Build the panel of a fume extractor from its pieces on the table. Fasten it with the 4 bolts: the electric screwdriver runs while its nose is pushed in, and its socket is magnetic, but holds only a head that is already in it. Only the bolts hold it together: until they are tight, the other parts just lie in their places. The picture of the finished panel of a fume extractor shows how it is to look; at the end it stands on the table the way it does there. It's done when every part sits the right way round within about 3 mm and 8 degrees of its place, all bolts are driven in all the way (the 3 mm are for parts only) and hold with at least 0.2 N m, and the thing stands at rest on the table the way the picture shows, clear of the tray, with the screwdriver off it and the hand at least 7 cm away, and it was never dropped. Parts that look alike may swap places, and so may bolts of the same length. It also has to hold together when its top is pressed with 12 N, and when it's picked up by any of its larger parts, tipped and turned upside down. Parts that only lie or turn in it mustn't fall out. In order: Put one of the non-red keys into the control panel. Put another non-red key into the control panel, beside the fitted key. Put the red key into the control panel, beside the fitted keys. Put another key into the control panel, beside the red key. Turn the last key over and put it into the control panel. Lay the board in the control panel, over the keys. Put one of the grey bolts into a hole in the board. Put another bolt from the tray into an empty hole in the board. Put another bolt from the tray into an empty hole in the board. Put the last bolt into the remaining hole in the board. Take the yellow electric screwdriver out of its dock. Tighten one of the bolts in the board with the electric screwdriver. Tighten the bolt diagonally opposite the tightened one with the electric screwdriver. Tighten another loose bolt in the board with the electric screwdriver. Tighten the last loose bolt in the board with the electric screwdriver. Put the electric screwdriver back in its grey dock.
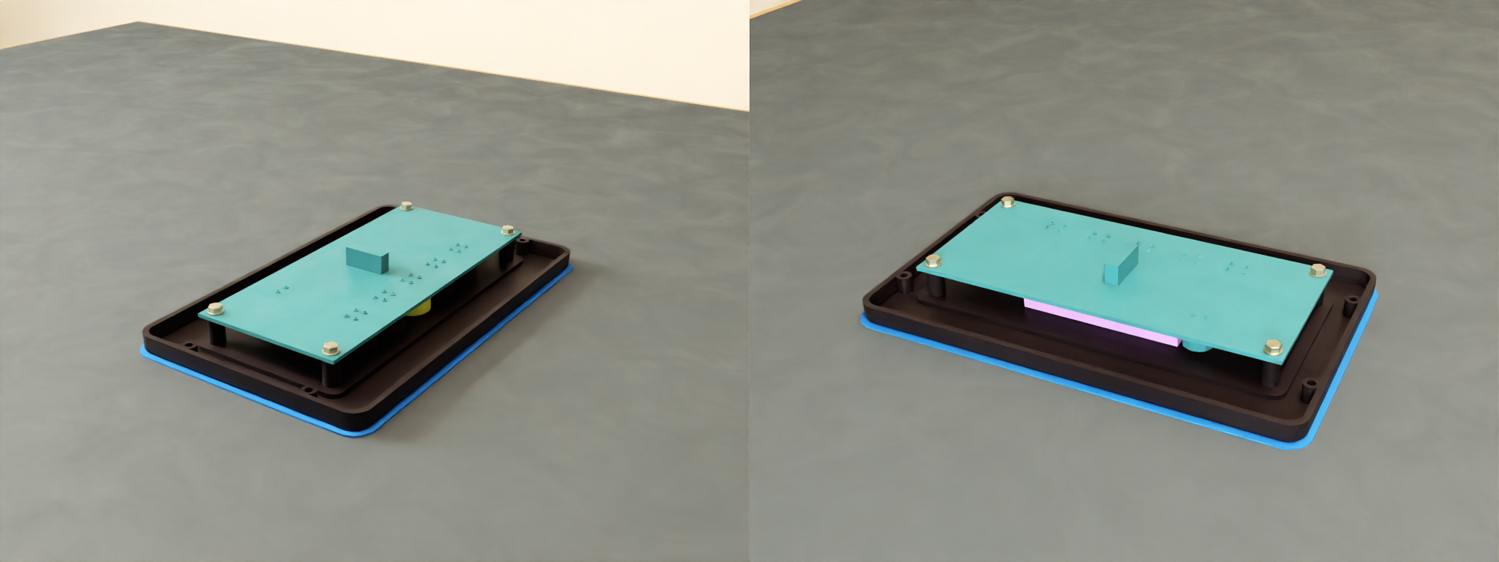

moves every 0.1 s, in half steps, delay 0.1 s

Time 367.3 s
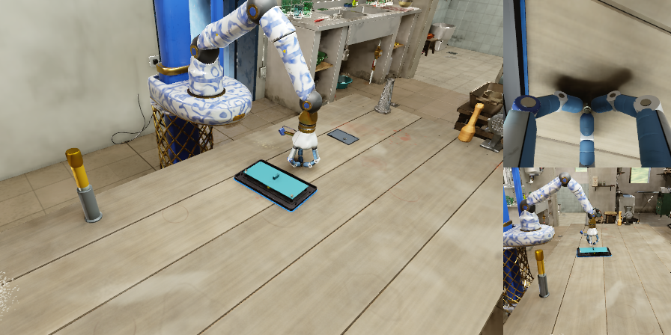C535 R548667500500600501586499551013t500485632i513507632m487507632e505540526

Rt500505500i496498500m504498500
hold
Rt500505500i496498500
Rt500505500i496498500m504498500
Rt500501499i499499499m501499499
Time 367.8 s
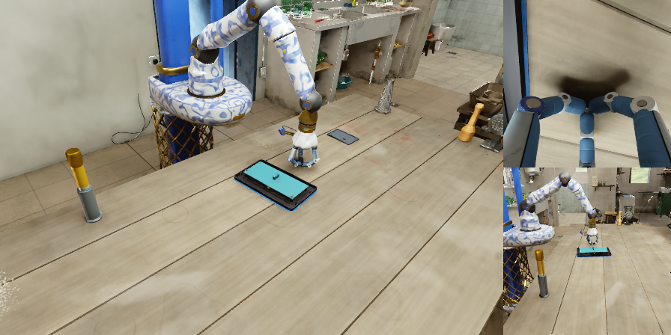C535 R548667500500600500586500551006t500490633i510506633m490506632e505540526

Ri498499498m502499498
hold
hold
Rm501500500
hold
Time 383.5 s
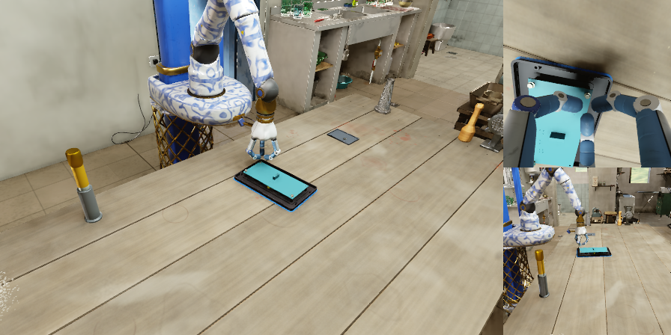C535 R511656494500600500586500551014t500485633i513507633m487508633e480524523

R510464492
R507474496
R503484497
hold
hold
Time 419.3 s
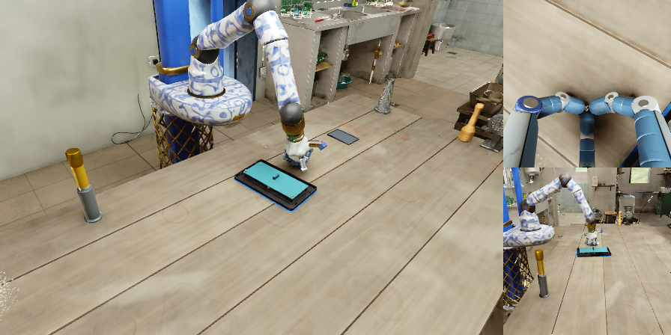C535 R548668500527594522427535441007t500488632i510506631m490506631e504542523

Ri499499500
hold
Rt500501500
Rt500499501i501501502m499501502
Rt500499501
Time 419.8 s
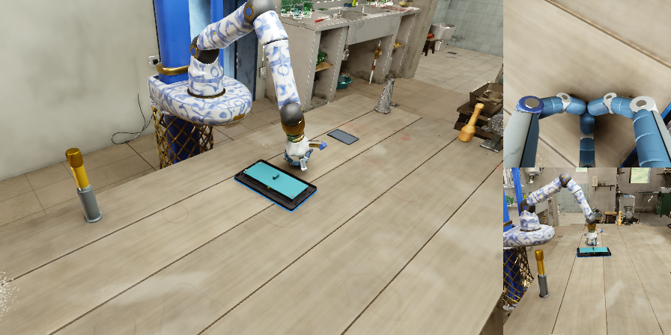C535 R548668500527594522427535441005t500489632i509505631m491505631e504542522

hold
hold
R498500501
hold
R500500500
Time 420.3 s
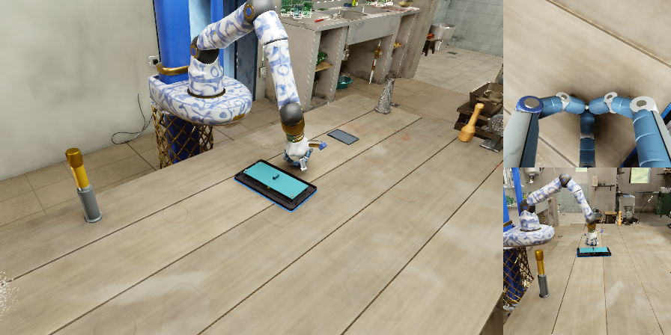C535 R548668500527594522427535441007t500488632i509506633m490506632e504542522

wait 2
Ri501500500m499500500
hold
Rt500501500i500499500m500499500
Rt500505500i496498500m504498500
hold
Rt500499500i499500500m504498500
Rt500501499i498498498m502499498
Rt500503498i495497496m504497496
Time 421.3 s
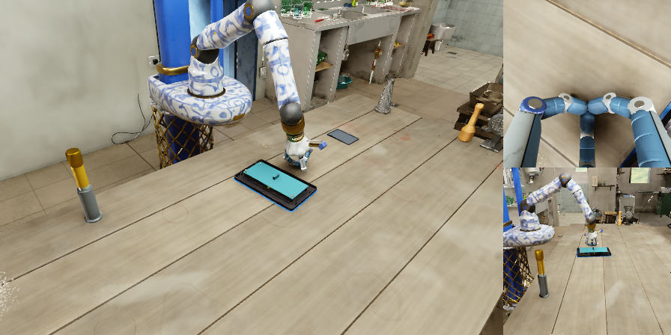C535 R548668500527594522427535441003t500491633i508505634m492505633e504542523

Ri495497496m503498496
hold
Ri494497495m504498497
R500502500t500503498i494496495m505497497
Ri493496494m506497496
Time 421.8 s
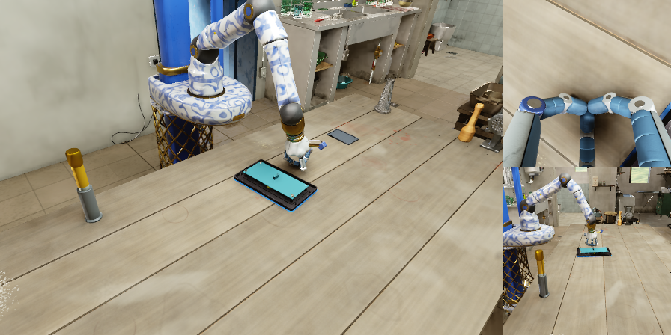C535 R548668500527594522427535441003t500491632i508505633m492504632e504542523

R500498500t500504498i492495494
R500494500
R500490500i492495493
R499488498
R499492498
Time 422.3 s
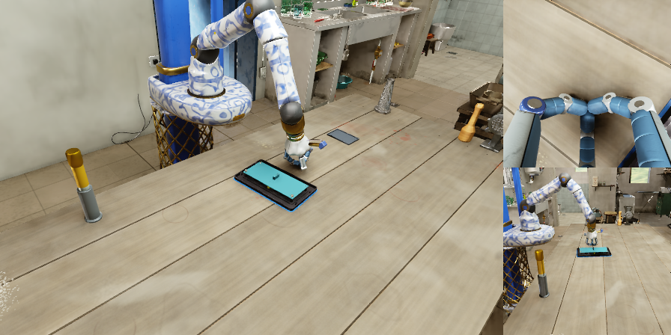C535 R548667500527594522427535441002t500492632i508505633m493505632e503541523

R500496500
R502496500500500502500
R502496500497500505500
R501496502491500512500t500503498
R501496504485500517500
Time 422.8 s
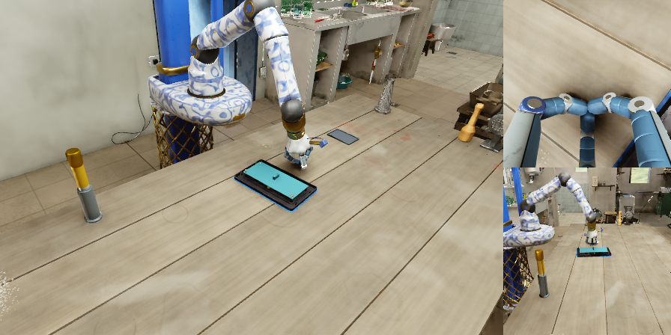C535 R548665499526594521427534441002t500492632i508505633m493505632e504540525

R501496502482500524500
R501496502478500530500
R503498503473500534500i491495492
R503498503471500534500
R501498504473500532500
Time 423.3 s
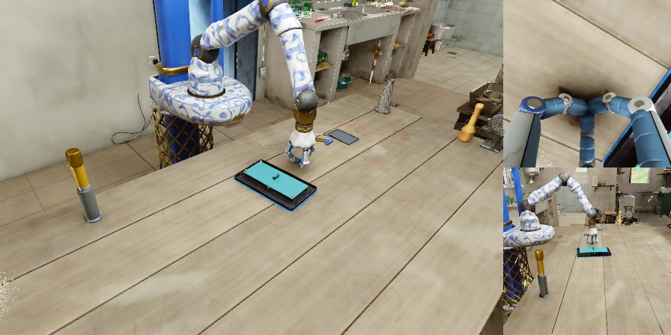C535 R548665499507600506422509438002t500491632i508505633m493505632e517540541

R501500504476500531500
R501504502479500526500
R502504500485500519500
R502504500491500512500m505497497
R500502500494498507500
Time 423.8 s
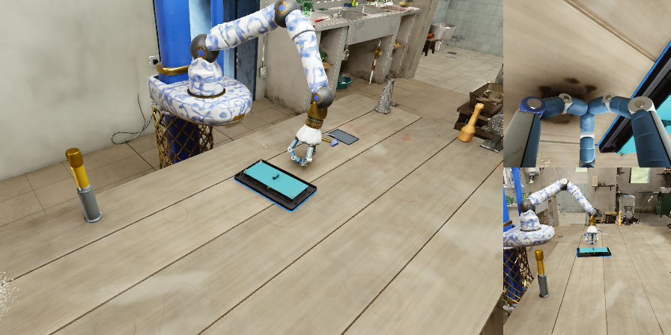C535 R548665499480597485425475439002t500491632i508505633m493505632e528549559

R500502500
hold
hold
hold
hold
Rt500503499i491495492
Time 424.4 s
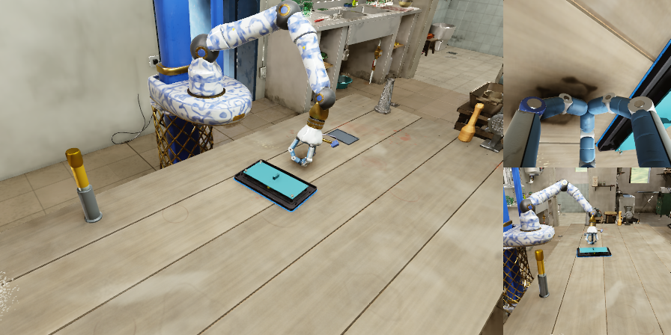C535 R547666499477596482426471439002t500491632i508505633m492505632e530550561

hold
hold
R500500500498502501500t500504497i493496494
R502500500491502510500t500505496i495497496m506497495
R503500503485500519500
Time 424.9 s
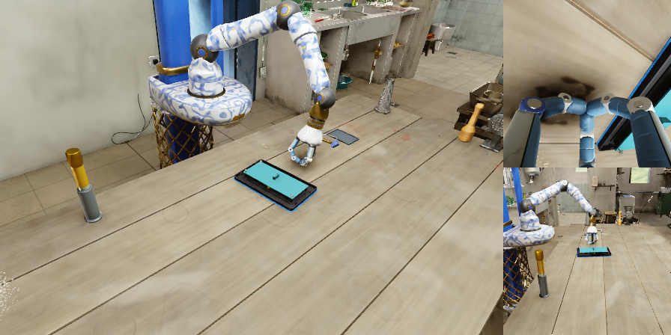C535 R547666499477595482426470440001t500491633i507504631m492504632e530551561

R503500503482498522500
R501500502484500521500
R500500502491500510500
Ri494497496
hold
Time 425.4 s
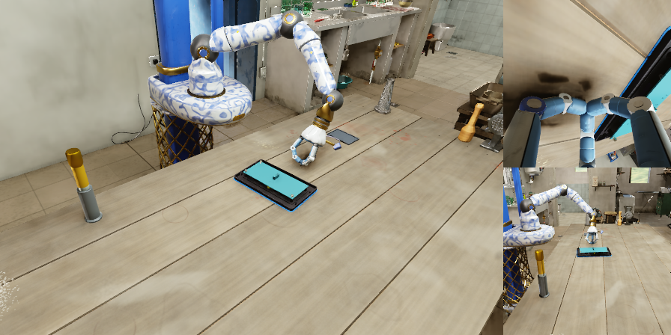C535 R547665499463588470432452445001t500491633i507504631m493504632e534560570

Rm506496496
R500500500500500502500
hold
R500500500500500500500
hold
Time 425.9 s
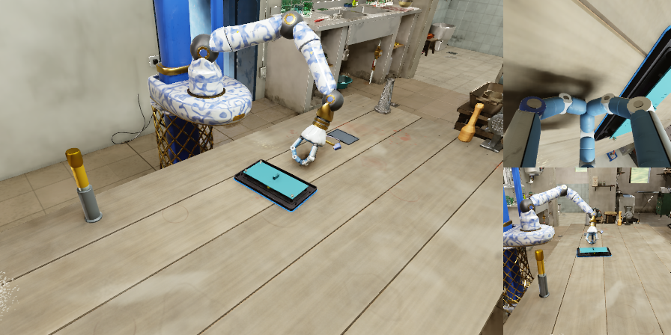C535 R547665499462587470432451445001t500491633i507504631m493504632e535560571

hold
R500500500
R500502500
R500504502
R500504502
R500500500
hold
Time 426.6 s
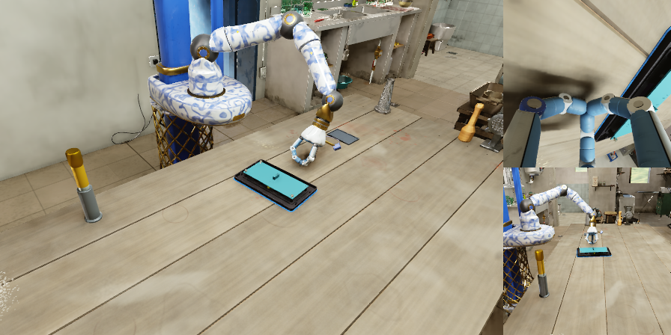C535 R547666500462587470432452445001t500491633i507504631m493504632e535560571

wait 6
Ri494497495
hold
Rt500503497i495498496m504497497
Rt500503498i496498497m503498498
Rt500502498
Rt500502499i497499498m502498499
Rt500501499i498499499m501499499
Rt500501500i499500500m501500500
Rt500499500i501500500m499500500
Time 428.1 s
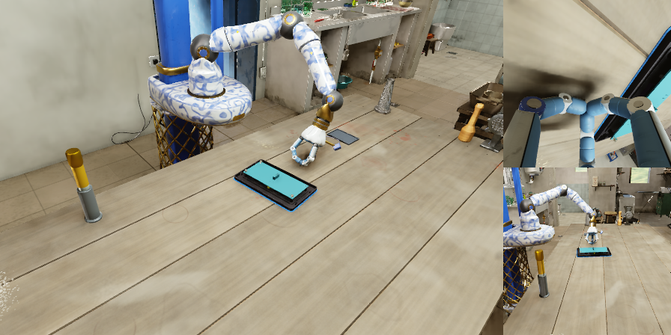C535 R547666499462587470432452445001t500491633i507504631m492504632e535560571

Rt500498500i502501500m498501500
Rt500497500i503501500
Rt500497500i503502500m498502500
hold
Rt500497500m499501500
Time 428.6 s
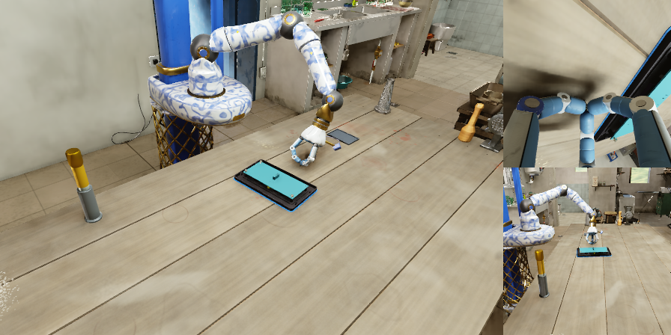C535 R547666499462588470432452445006t500489632i509505631m491505632e535560571

hold
hold
R500500500500500498500t500496501i501501500m498501500
R500502500503500495500t500496502
R500504500509500488500t500496502
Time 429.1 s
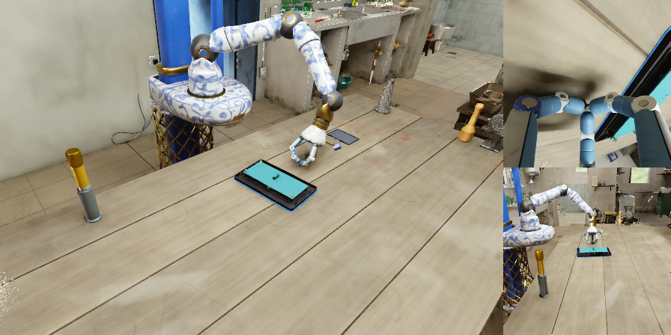C535 R547666499462588470432452445009t500487631i510506631m490506632e534560570

R498506500518500478500t500496502
R497506497526500471500
R497502497529500466500
R497500497527500466500t500500501
R497498497525500467500t500502499i501500500
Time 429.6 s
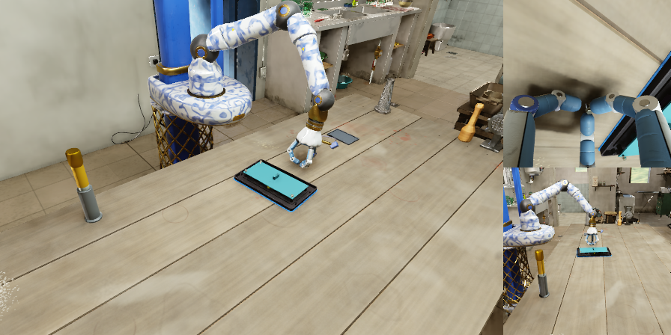C535 R548667500482597487424478439014t500483633i511507631m488507632e528549557

R499496498521500474500i501500501m500500501
R500496498512500486500t500502499i501501501
hold
R500500500
Rt500504500i497498500m504498500
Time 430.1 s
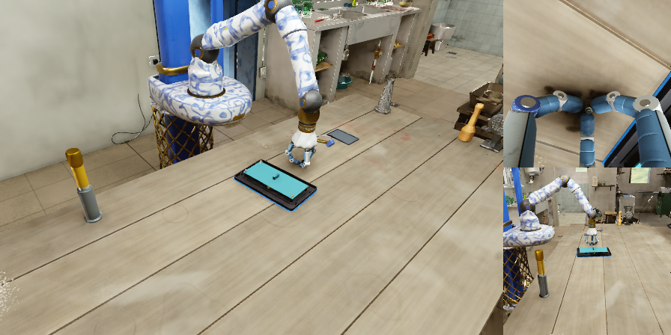C535 R548667500500600500422500437013t500485633i512507632m488507633e519542544

Rt500505500i496497500m504497500
Rt500505500m505497500
Rt500505500i496498500m505497500
Rt500501499i498499499m502499498
Ri498499498m502499497
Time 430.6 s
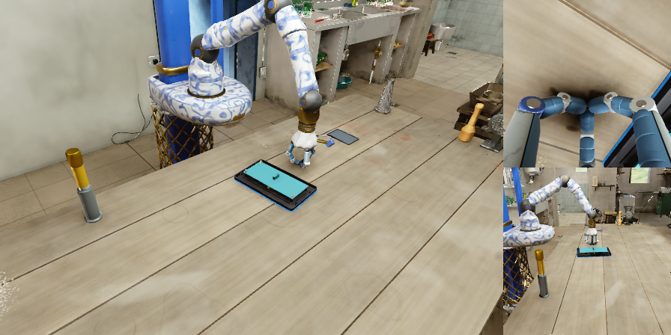C535 R548667500500600500422500437005t500490633i510505633m491505634e519542544

hold
Ri498499498
hold
hold
Rm501500500
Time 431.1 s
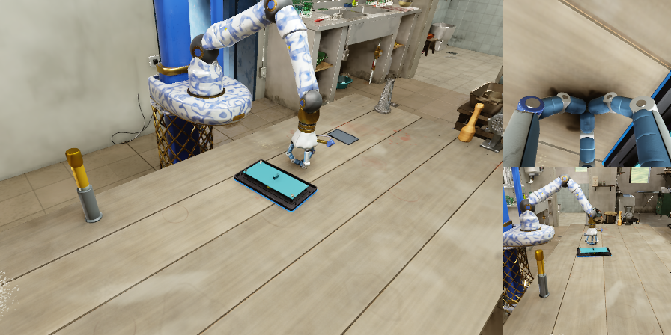C535 R548667500500600500422500437005t500489633i509505632m492505632e519542544

Rt500501499
hold
hold
Rm501499499
hold
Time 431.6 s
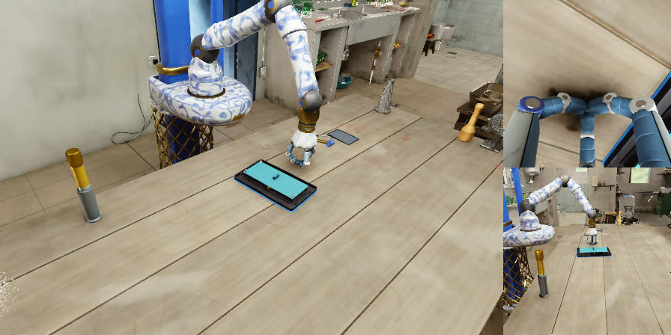C535 R548667500500600500422500437004t500490632i509505631m492505632e519542544

hold
Rm501499500
hold
hold
hold
R500498500
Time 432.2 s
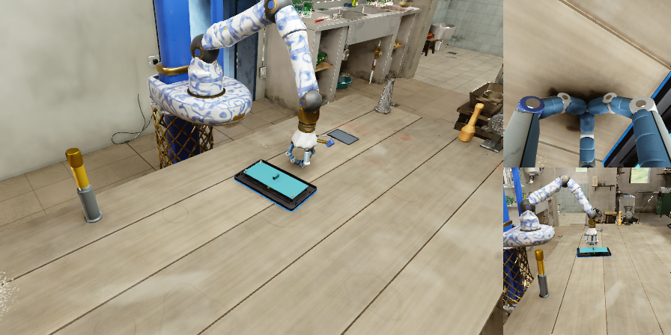C535 R548667500500600500422500437004t500490632i509505631m492505632e519542544

R498496500
R500492500
R502484499t500501499i499499500
R501474496500500498500t500501500m502499499
R498466491502500499500
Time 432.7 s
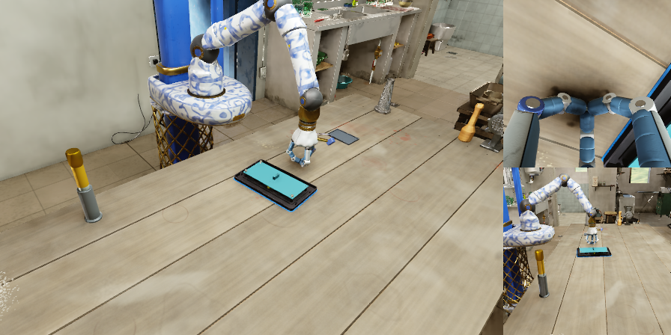C535 R548665500500600500422500437003t500490632i508505631m492504632e519541544

R491462477505500495500
R489464460509500488500i498499499
R481470437515500483500t500501499
R476478416518500478500
R472484398521500472500
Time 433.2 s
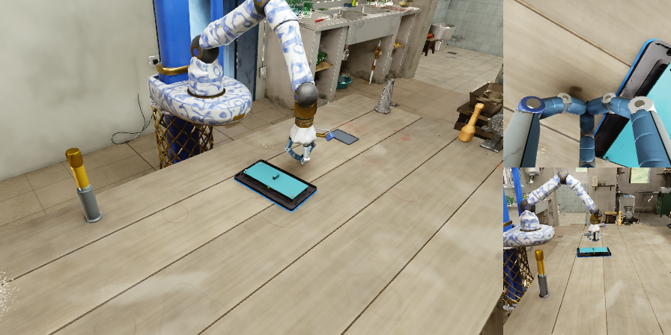C535 R546655489510599508423513437002t500490632i508504632m493504632e511536537

R471486394524500471500
R476490401523500473500
R482494415518500478500t500501500
R487496437513502483500
R490498458509502488500
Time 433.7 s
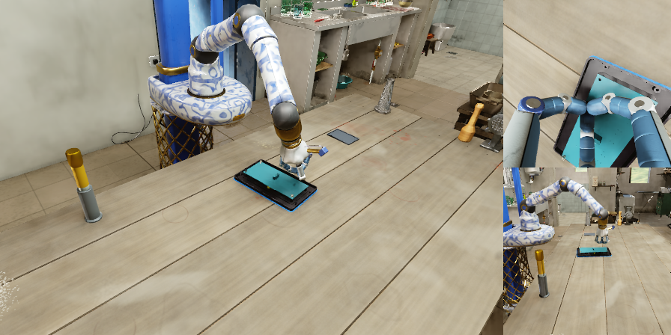C535 R540652465531591526429540442002t500490632i508504632m493504632e496548512

R497498481506500491500
R500500494501500496500
hold
hold
hold
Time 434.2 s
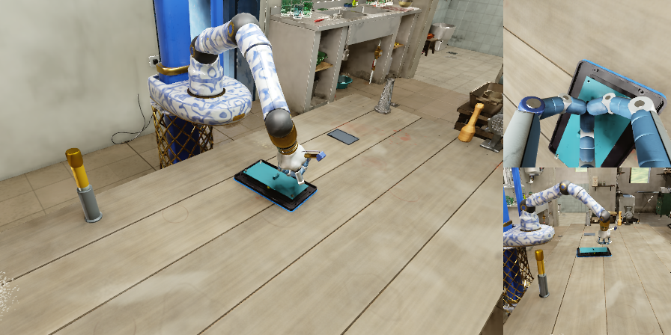C535 R540652461535589529431546444002t500490632i508504632m493504632e493553507

hold
R500498500
hold
Ri498499498
R500500500
Rm501499500
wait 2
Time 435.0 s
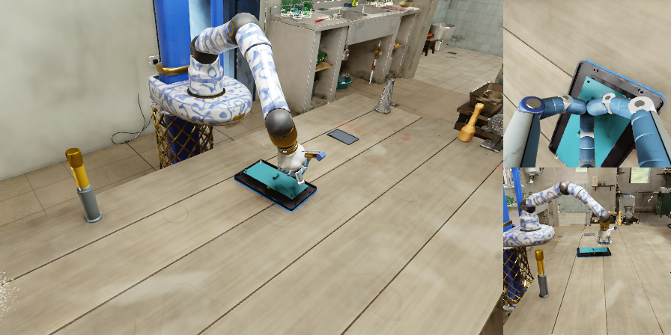C535 R540652461535589529431546444002t500490632i508504632m493504632e493553507

Ri498499499
hold
hold
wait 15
Rm502500499
hold
